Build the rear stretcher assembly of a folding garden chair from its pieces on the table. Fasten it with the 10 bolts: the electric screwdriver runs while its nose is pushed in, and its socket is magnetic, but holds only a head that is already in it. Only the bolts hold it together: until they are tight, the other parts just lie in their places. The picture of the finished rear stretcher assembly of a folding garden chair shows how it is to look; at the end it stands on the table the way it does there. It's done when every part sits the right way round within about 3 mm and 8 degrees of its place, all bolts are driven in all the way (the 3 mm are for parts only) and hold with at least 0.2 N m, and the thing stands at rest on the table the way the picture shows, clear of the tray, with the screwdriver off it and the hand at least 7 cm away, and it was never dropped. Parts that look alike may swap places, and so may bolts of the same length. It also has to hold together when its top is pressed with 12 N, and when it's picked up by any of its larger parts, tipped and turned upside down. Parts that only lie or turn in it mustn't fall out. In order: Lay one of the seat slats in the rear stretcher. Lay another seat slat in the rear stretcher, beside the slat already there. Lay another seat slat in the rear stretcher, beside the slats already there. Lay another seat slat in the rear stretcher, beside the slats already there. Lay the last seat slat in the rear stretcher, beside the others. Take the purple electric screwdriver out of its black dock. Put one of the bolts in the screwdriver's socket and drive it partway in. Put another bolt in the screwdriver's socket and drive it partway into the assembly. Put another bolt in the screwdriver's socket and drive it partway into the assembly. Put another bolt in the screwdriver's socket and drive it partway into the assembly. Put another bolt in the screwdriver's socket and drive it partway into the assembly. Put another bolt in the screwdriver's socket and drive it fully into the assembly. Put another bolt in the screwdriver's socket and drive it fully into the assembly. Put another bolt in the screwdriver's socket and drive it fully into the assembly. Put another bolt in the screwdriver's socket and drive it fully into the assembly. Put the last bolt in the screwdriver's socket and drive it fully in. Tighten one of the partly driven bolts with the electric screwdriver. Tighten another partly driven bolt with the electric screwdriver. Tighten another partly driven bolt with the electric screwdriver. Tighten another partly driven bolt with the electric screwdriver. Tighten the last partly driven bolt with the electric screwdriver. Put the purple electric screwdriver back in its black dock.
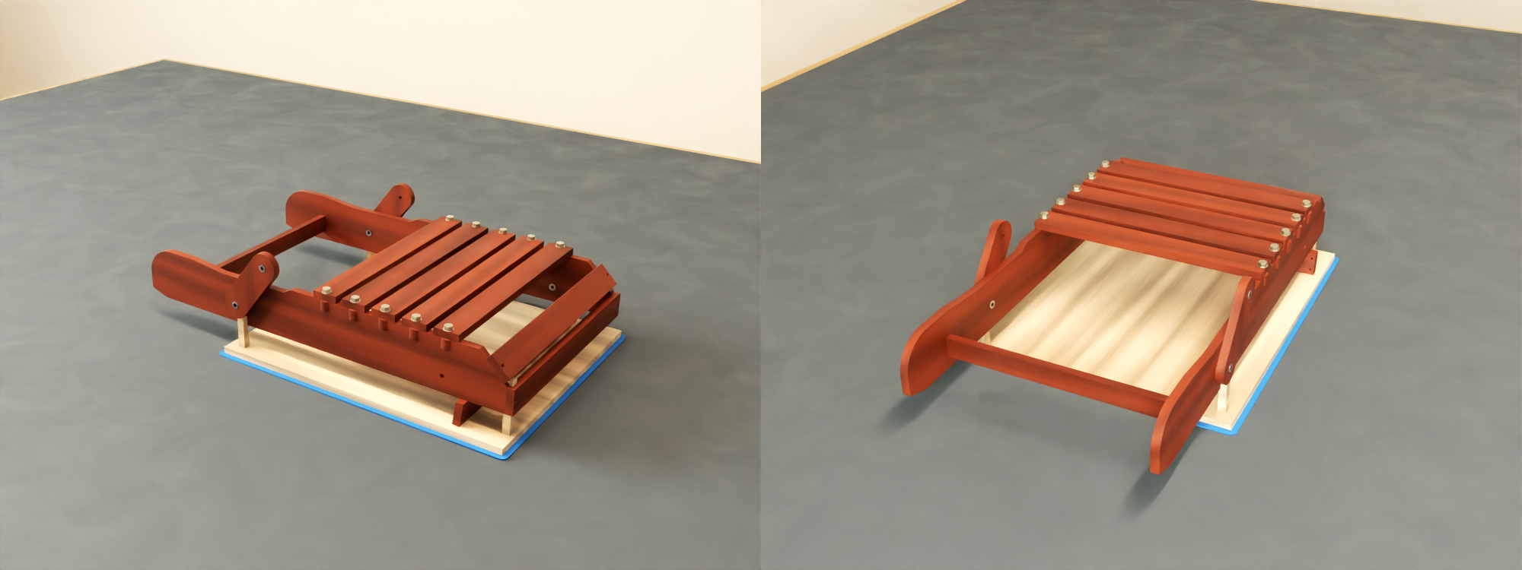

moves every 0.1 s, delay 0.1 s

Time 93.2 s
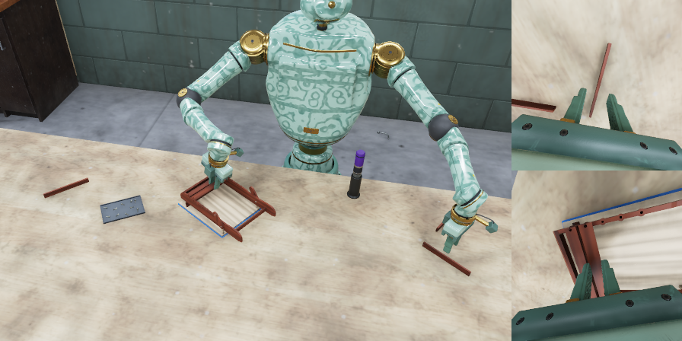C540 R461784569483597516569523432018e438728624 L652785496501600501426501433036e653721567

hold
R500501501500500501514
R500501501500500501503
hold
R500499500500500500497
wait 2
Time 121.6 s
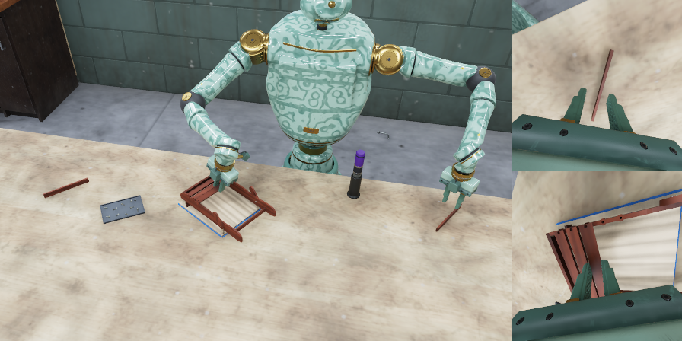C540 R466783565481596519569527433018e442728617 L668785544500600500570500428036e690698605

R500501500
hold
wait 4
R500501500500500500514
R500501500500500500503
R500500500499500500495
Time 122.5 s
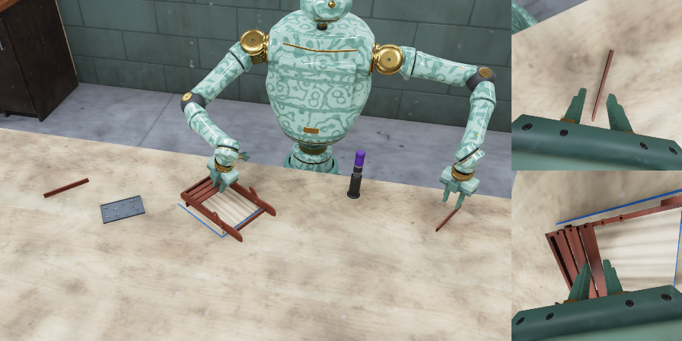C540 R466784565481596519569527433023e442729617 L668785544500600500570500428036e690698605

hold
hold
hold
R500498500
R500495500
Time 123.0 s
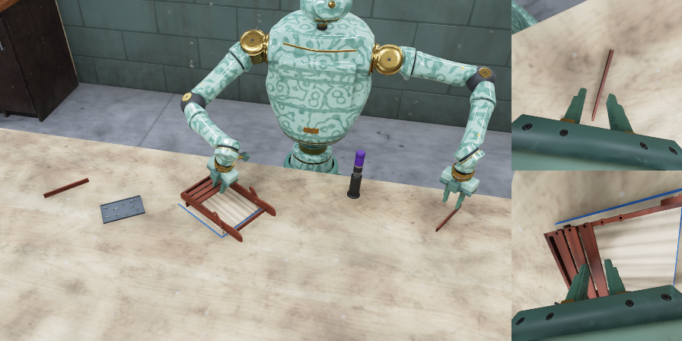C540 R466784565481596518569527433027e442729618 L668785544500600500570500428036e690698605

R500490501500500500503
R499484501
R499481500500500500503
R500482500
R500485500
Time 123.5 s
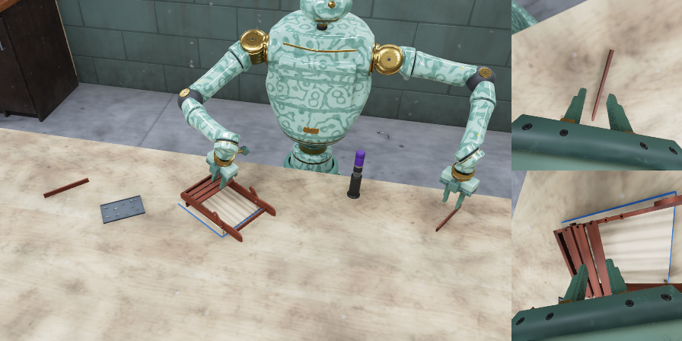C540 R466778565481596518569527433032e440724617 L668785544500600500570500428036e690698605

R500490500
R500494500
hold
hold
hold
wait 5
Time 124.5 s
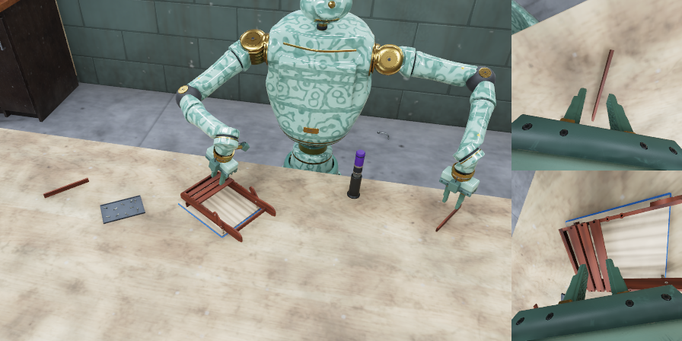C540 R466773565481596518569527433032e439721616 L668785544500600500570500428036e690698605

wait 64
L498503496
L495509490
L493514485
L492517482
L492517485
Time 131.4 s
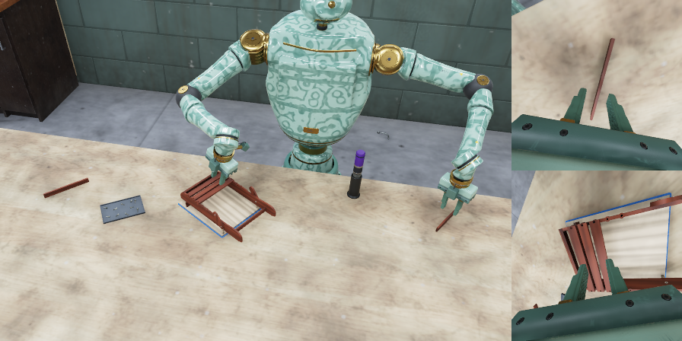C540 R466773565481596518569527433032e439721616 L666790539500600500570500428036e688703602

L495517492
R500499501 L498515498
L499513501
L500508501
L500504501
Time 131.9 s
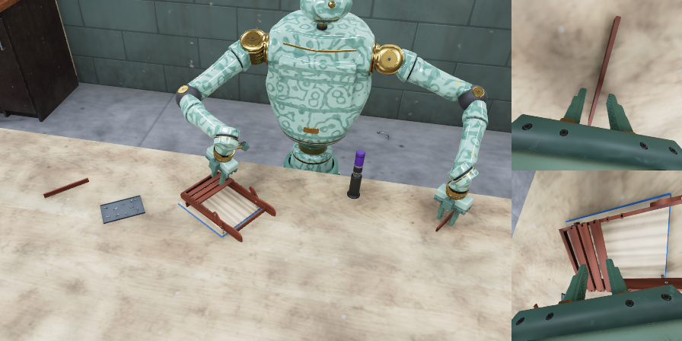C540 R466773565481596518569527433032e439721616 L664799536500600500570500428036e685712598

hold
hold
L500499500500500500464
hold
hold
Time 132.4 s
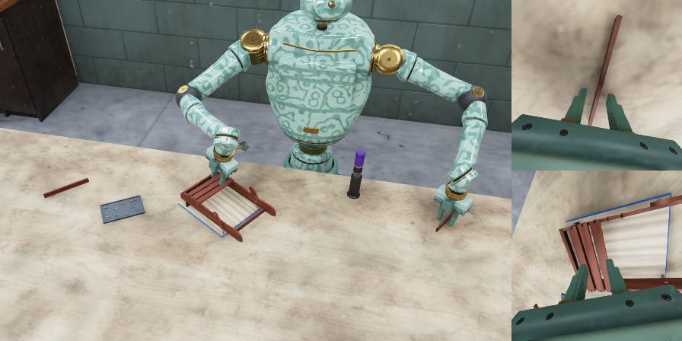C540 R466773565481596518569527433032e439721616 L664799536500600500570500428019e685712598

hold
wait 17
R502499500500500499504 L500498500
R512497499499497493500 L500487500
R524495498496494486500e502511506 L499476500
R536492497494491479500 L494468500500500501500
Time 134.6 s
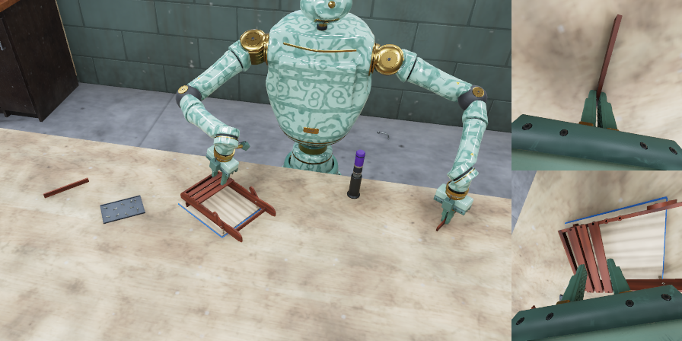C540 R468772564485597518571523434036e439721616 L664797536500600500570500428005e685711598

R545490496491488475500 L487463500501499502500
R549489494489487474500e508523510 L477461501502497504500
R551487493488487473505 L468461502502497505500
R551487494486488473500 L464462502502496506500
R550487495484488474504e518533513 L463464503502496506500
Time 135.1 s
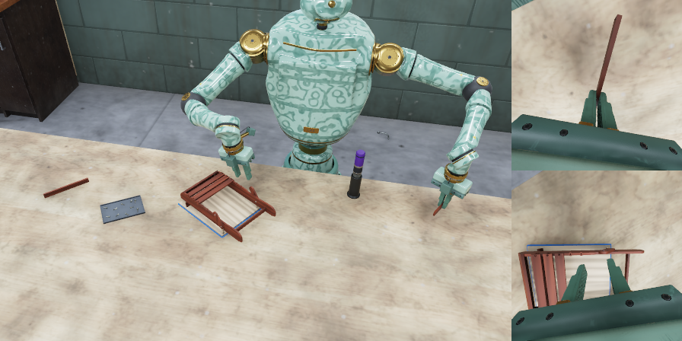C540 R489768562522598504584483448036e443732621 L657779536496600501572503430005e687704599

R548486496483489475500 L461464504502496506500
R544487496484491478500 L460465505502495507500
R533489497487494483500e521525510 L460466505503495507500
R522492498490496488500 L459467505503496507500
R511496499495498494500 L458469504503496506500
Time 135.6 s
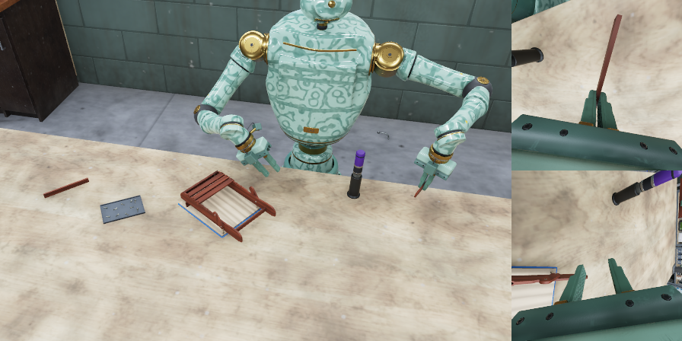C540 R516760559565575486572434479040e453748627 L634758538484599503577515437005e685703595

R504499500 L456471504503495507500
L455473504503495507500
L454475505503495507500
L453478505504495508500
L452481504504495508500
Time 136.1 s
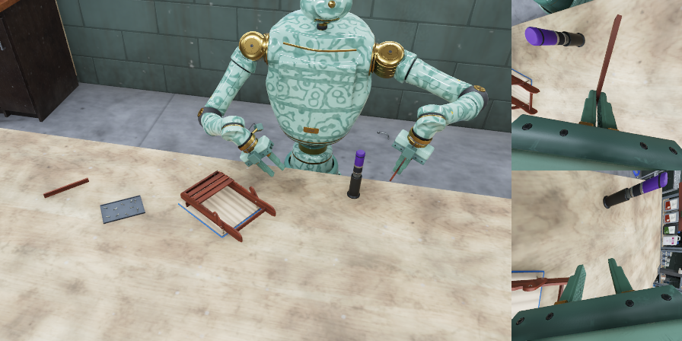C540 R519759559569571484569429483040e456750628 L612744540473596506579525445005e678705584

L449486503504495508500
L447491504504495508500
L448497504504494508500
L450503504504494508500
L450510503504495508500
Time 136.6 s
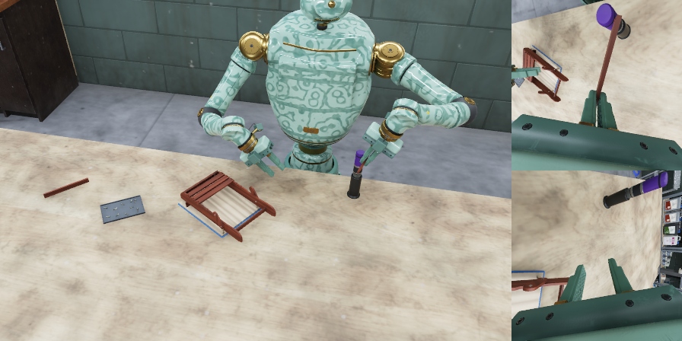C540 R518759559569571484569429483040e456750628 L582736542458590510580542457005e665709571

L450514503504495508500e470524488
L452517503504495508500
L455520503504495508500
L457523504504495507500
L456525503504495507500
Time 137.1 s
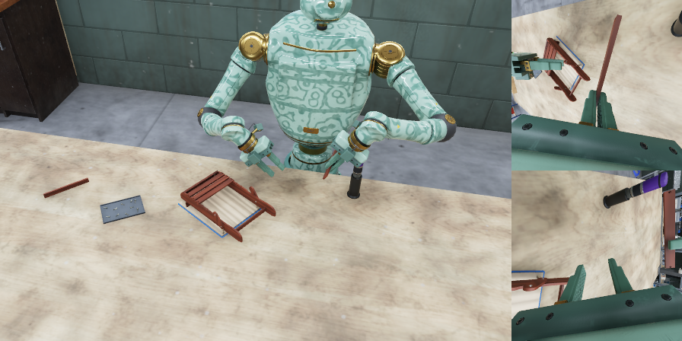C540 R518759559569571484569429483040e455750628 L555744544445583514576556468005e648720565

L457527502503495507500
L458529502503496506500
L460529502504496506500e469527508
L462528502504496506500
L470522501502497505500
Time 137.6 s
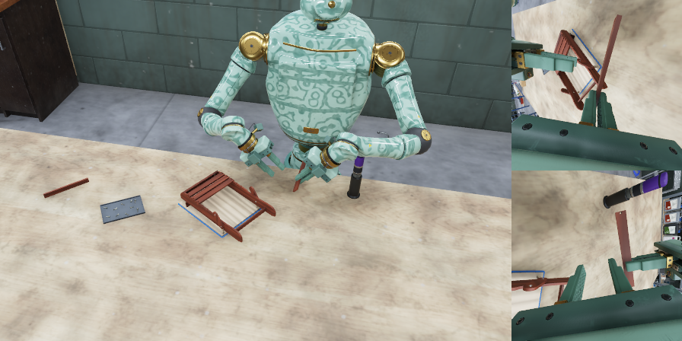C540 R518759559569571484569429483040e455750628 L532759545435575516572567479005e632734566

L480516501501498503500
L491509500
L498504500500499500500
hold
hold
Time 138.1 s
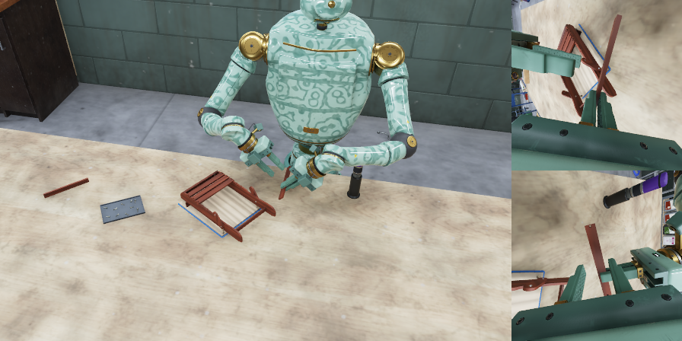C540 R518759559569571484569429483040e456750628 L522766546431571516569570483005e624739568

hold
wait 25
R501500500500500500495
R506504499
R512510497499499500496
R514513497
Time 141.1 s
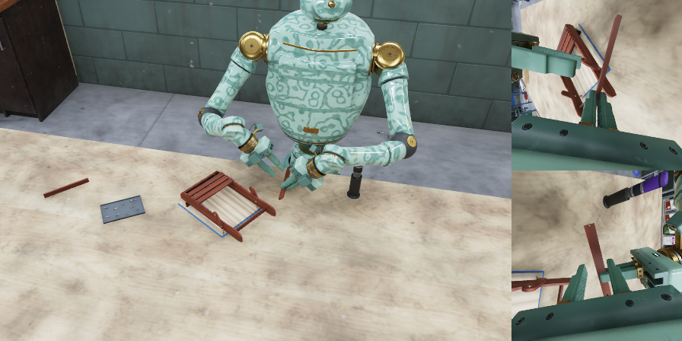C540 R519760558569571484569429483035e456750627 L522766546431571516569570483005e624739568

R513512497
R509508498
R505504499
R503502499
R502501499
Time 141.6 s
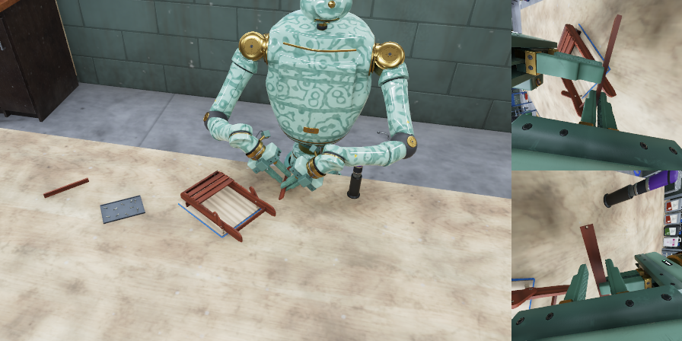C540 R525765557569571484569429484031e461753627 L522766546431571516569570483005e624739568

R501501500
hold
hold
R500499501500500500483
hold
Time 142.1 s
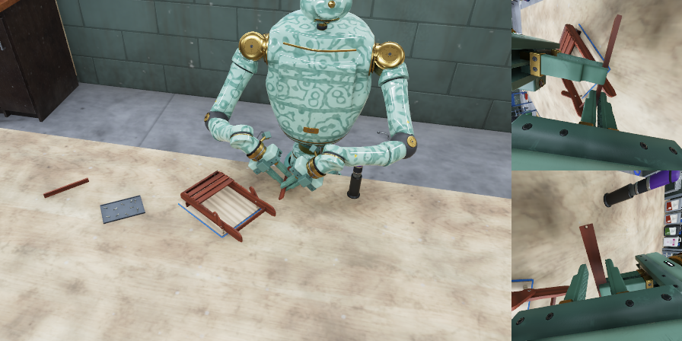C540 R526766556569571484569429484031e462754627 L522766546431571516569570483005e624739568

hold
hold
R500499500500500500495
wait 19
L500499500500500500531
hold
hold
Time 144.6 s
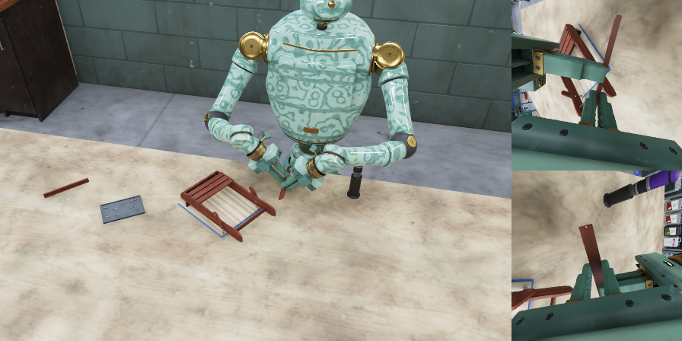C540 R526766556569571484569429484018e462753626 L522766546431571516569570483019e624739568

hold
L504497500
L511490498
R496500502e501502503 L517484496
R488500504 L521482496499500498500
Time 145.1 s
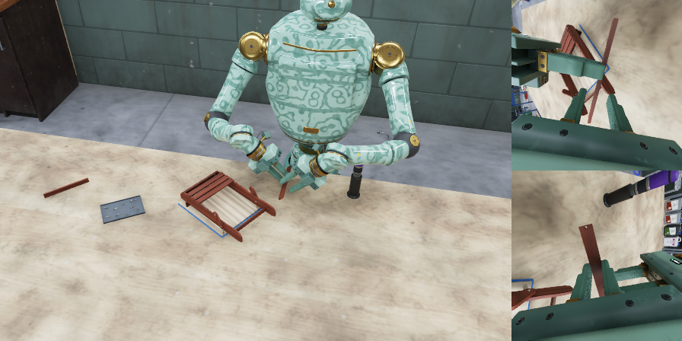C540 R525766556569571484569429484018e462754627 L525763545431571516569570483036e626738568

R479501505503501503500 L527482497499500495505
R471504506508504509500 L534483498498500491500
R463506504513507516500 L538483499497500488500
R455508503517509523500e475468482 L538483500498500488500
R449509503519512528500 L533486500498501489500
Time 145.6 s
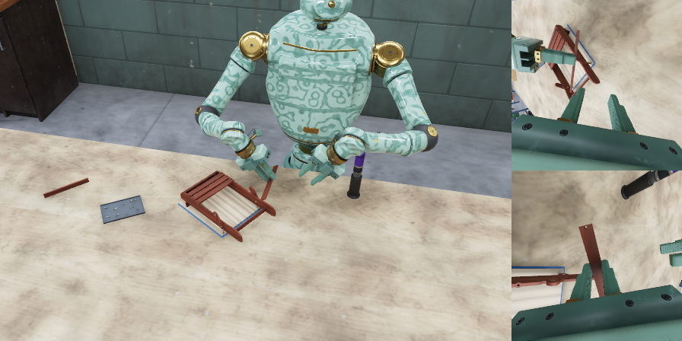C540 R510768559554583490578445469018e453748627 L542754543442581512578559481041e638729564

R447507503518514530500 L525490501498501491500
R445505504517515531500 L516493501499500494500
R445504505515515532500e490466480
R449504504512514530500
R457506503508511526500
